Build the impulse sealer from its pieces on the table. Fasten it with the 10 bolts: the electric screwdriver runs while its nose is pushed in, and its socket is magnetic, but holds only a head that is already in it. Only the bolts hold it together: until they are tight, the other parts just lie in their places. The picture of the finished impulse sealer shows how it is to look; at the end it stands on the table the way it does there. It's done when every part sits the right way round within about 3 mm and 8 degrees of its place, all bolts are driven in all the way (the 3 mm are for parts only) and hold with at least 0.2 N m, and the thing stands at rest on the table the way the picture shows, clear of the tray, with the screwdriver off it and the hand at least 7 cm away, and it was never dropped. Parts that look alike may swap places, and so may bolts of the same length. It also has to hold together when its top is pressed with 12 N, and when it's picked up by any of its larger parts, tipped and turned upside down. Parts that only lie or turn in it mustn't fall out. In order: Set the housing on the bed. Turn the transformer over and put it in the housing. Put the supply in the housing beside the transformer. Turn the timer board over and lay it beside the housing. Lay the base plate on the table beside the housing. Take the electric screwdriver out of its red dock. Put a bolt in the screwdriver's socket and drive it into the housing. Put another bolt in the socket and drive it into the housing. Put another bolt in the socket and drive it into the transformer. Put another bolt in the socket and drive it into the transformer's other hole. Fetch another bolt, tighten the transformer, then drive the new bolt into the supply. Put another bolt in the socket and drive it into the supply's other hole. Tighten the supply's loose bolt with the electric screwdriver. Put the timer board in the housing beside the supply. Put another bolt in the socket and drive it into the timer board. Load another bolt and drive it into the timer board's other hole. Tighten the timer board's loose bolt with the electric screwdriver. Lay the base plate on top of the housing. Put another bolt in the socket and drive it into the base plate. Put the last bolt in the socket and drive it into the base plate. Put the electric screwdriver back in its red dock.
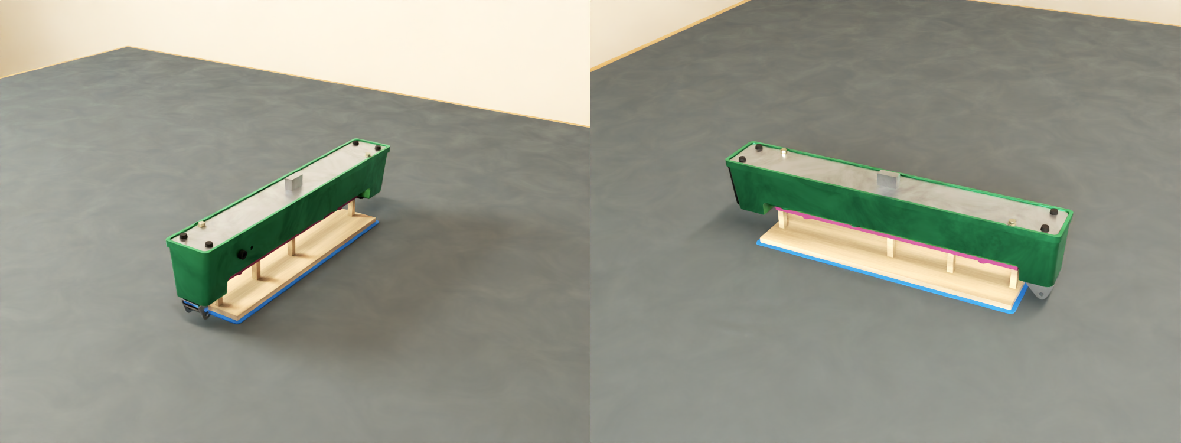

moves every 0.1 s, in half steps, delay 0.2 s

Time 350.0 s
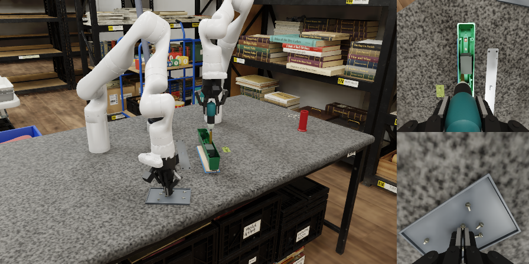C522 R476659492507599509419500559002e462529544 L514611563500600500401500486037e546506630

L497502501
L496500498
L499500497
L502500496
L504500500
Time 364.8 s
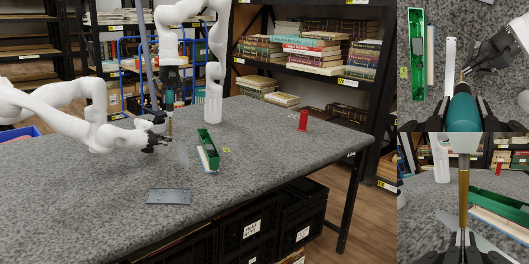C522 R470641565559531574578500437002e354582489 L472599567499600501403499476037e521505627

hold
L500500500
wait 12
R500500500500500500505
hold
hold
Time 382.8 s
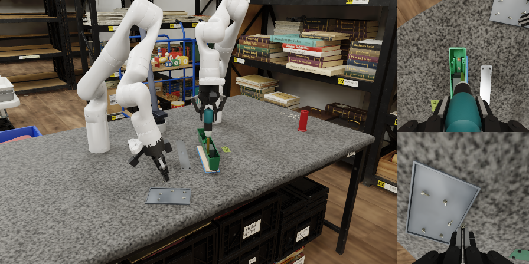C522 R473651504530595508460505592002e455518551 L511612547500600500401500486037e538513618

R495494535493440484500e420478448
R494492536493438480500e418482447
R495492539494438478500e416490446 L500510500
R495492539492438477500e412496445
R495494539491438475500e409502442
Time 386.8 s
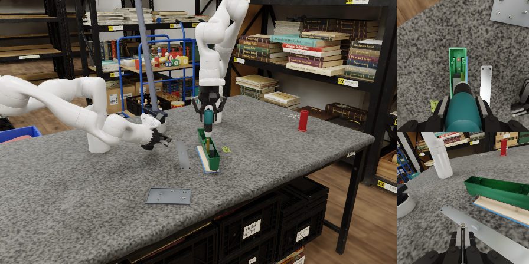C522 R470641565549542576576521439002e361575488 L511613547500600500401500486037e538514618

hold
L502498501
L502466501
L502438501
L499432502e498488514
L498456510
L506480528
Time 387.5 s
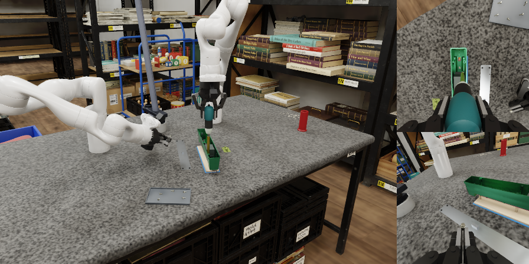C522 R470641565549543576576521439002e361574488 L512607547500600500401500486037e538512619

L509484542
L508492555
L511500558
L512502550
L508510538
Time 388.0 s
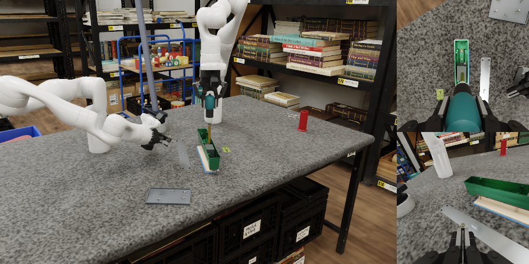C522 R470641565550542576576521439002e361574488 L512601555500600500401500486037e540506628

L504520521
L501528507
L502530501
L500528500
L501520498
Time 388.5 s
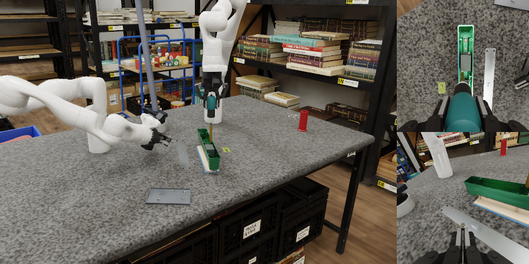C522 R470641565549543576576521439002e361574488 L514605563500600500401500486037e541503634

L500512496
L499508497
hold
L500500500
hold
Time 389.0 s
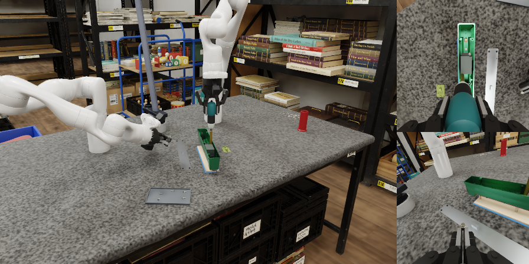C522 R470641565549543576576521439002e361574488 L514610563500600500401500486037e541504632

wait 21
L500502500
L499506502500504500500e509504495
L499506502500532500500e535514488
L499502502500562500500e561528482
L499500502500576500500e578540473
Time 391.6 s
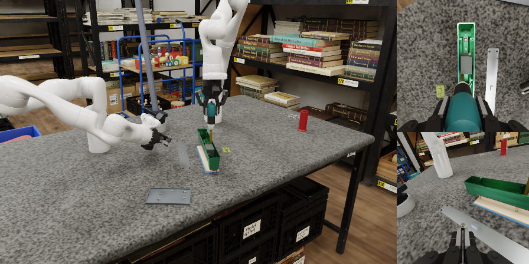C522 R470641565549543576576521439002e361574488 L514611563500600500401500487037e542504631

L502500501502580501500e582552469
L502500501502582501500e582562462
L502500501502580501500e578574456
L502500501502568501500e563570461
L501500498502514501500e513516490
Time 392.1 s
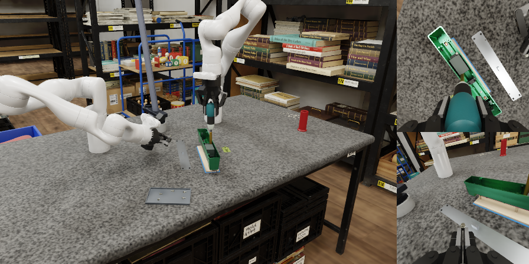C522 R470641565549543576576521439002e361574488 L514611564500600500415500552037e561515625

L498502499500454500500e458456524
L498500499501424498500e426428539
L500500500499418497500e419432540
L500500500498418499500e419442534
L500502500498420499500e418452531
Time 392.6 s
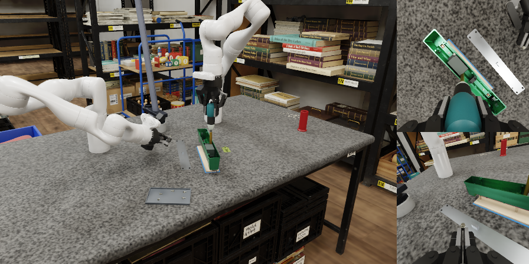C522 R470641565549543576576521439002e361574488 L514611563500600501413499550037e560515625

L500502500501426498500e424464523
L498500499499454497500
hold
L500502500500498500500
hold
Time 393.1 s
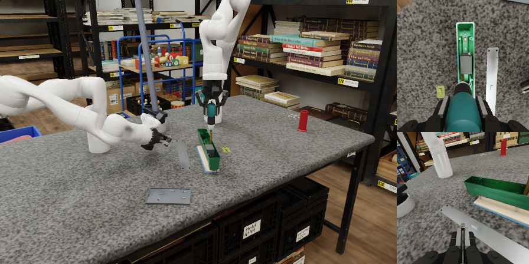C522 R470641565549543576576521439002e361574488 L514611563500600500401500487037e542505631

hold
hold
hold
hold
hold
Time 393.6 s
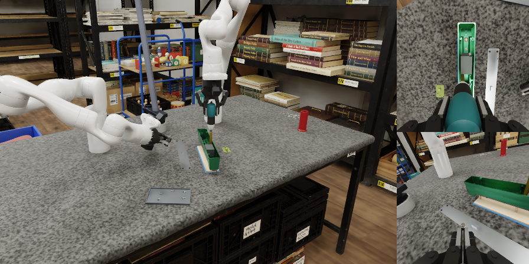C522 R470641565549543576576521439002e361574488 L514611563500600500401500486037e542505631

hold
hold
L500506500
L500510500
L500510500
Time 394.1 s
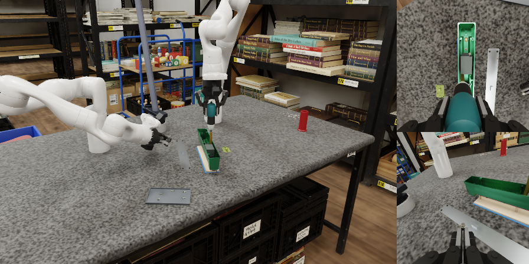C522 R470641565549543576576521439002e361574488 L514611563500600500401500486037e542505631

L500510500
hold
L499506502
hold
hold
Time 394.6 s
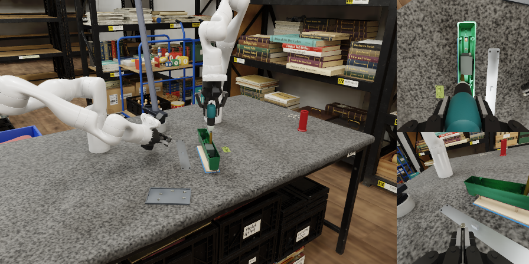C522 R470641565549543576576521439002e361574488 L514612563500600500401500486037e542505631

hold
L500508500
hold
hold
L500508500
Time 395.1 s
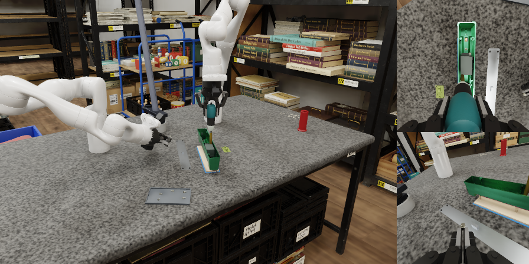C522 R470641565549543576576521439002e361574488 L514613563500600500401500486037e542505631

hold
L502510501
hold
L500508500
hold
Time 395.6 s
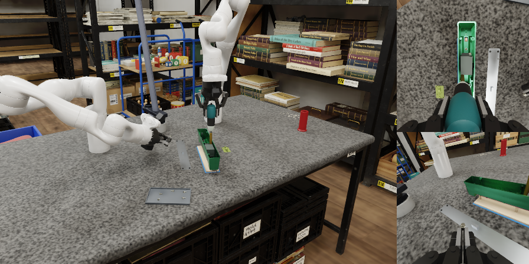C522 R470641565549543576576521439002e361574488 L514613563500600500401500486037e542505631

L500510500
hold
hold
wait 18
L500500500
L500468500
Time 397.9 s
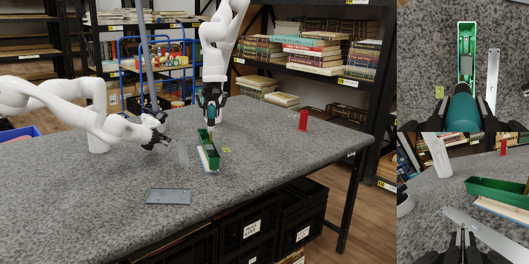C522 R470641565549543576576521439002e361574488 L514613563500600500401500486037e542505630

L497438501
L497424501
L492434499498498499500
L471454503500488500500
L444466505500480500500
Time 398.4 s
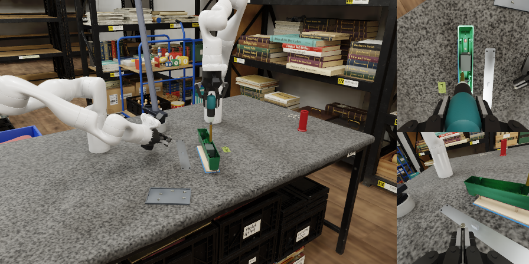C522 R470641565549543576576521439002e361574488 L514602563500600500401500486037e541503634

L420476506500472500500e436490502
L406486507500468500500e419490504
L404490508498466499500
L408490508498468499500
L408490508500468500500
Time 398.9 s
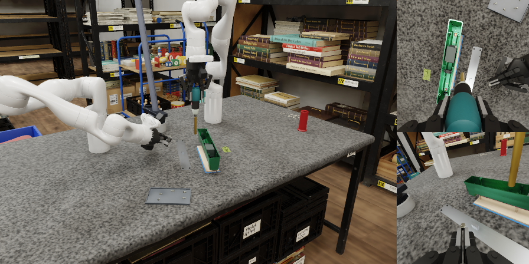C522 R470641565549543576576521439002e361574488 L496596565499600501407500463037e529500635

L409496511500468500500
L430504508500474500500
L455510505500484500500
L482508501
L493502501
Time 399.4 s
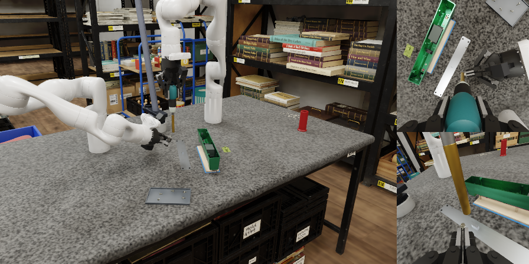C522 R470641565549543576576521439002e361574488 L474595567500600500420500440037e516502633

hold
hold
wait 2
L500498500500498500500
hold
hold
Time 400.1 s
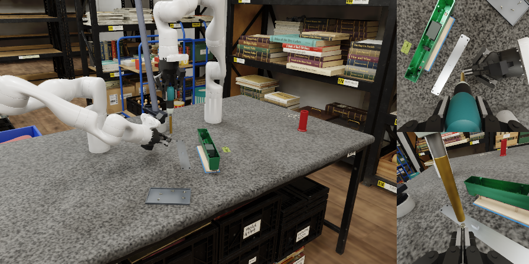C522 R470641565549543576576521439002e361574488 L473596567500600500421500439037e515502632

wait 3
L500500500
L497504501
L497508501
R498498499 L497512501
L497510501
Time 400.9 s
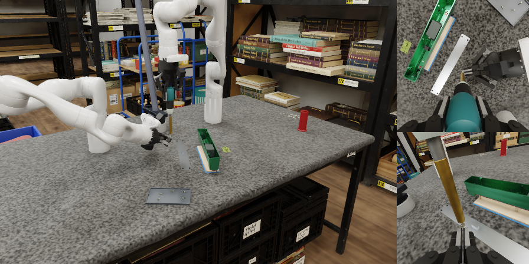C522 R470641565549543576576521439002e361574488 L472597567500600500422500438037e515502632

L497506501
L499502502
L500502500
hold
hold
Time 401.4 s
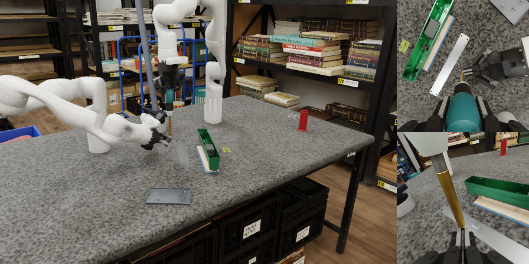C522 R470641565549543576576521439002e361574488 L472598568500600500421500438037e514502632

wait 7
L502502501
L503502499
L505502498
L503502497
L503502497
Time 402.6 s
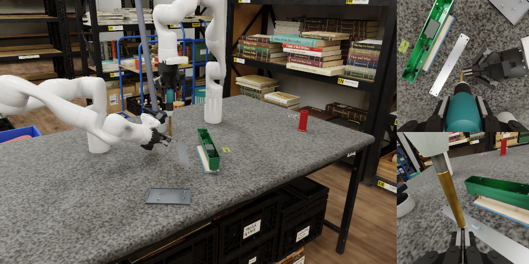C522 R470641565549543576576521439002e361574488 L472599567500600500421500438037e514502632

R500498500500500496500
R503498499493500486500
R503498499486500481500
R501498498483500478500 L499500502
R500498500486500481500 L497500503498512499500
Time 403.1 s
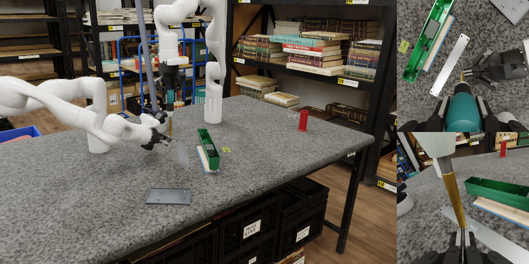C522 R470641565551543575577516438002e359575489 L473599567499600501421500438037e515503631

R500498500494500489500 L495498502498540499500e527510481
L496498500501564498500e550522462
L498500499502572501500e559528455
L503500499501574503500e561532456
L500500500501574503500e561540451
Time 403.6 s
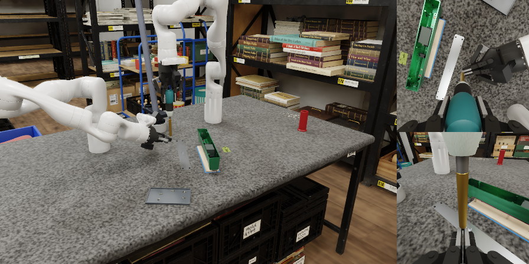C522 R470641565556543571578500438002e355577490 L472599567501600500408501461037e520505627

L500498500500576500500e557548445
L500498500500578500500e554556442
L501498498501548503500
L501500498502486501500e494492509
L498500499500438500500e460456544
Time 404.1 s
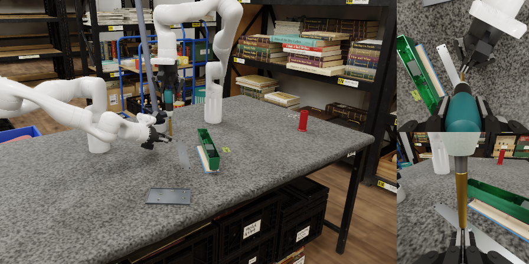C522 R470641565556543571578500438002e355577490 L472599568501600500405501530037e535516614

L499500502499422497500e444444557
L500500500496422498500e442452556
L500498500496444498500e458468539
L500498500498476499500
hold
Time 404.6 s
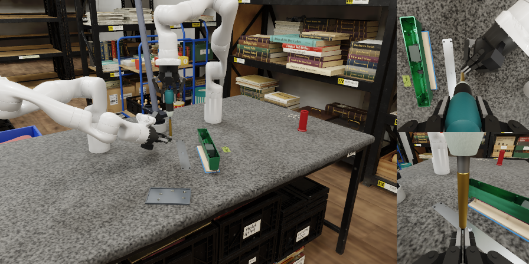C522 R470641565557543571578500437002e355578490 L472599567500600501401500486037e527508622

hold
R500500500
L500500500
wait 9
R500500500500500500506
hold
R500500500498500499514
